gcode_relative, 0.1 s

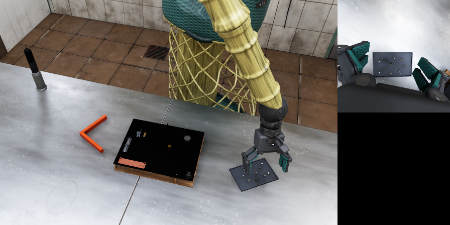R 665 -418 845, 27 -16 -95, -54 -84 -1, 112. Base. Camera 960 -1036 1762, -55 41 -73, 60 80 0

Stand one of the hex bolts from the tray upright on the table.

G91 G1 X-2.8 Y-2.0 Z-3.7 A-0.4 B-0.4 C0.0 S112.0
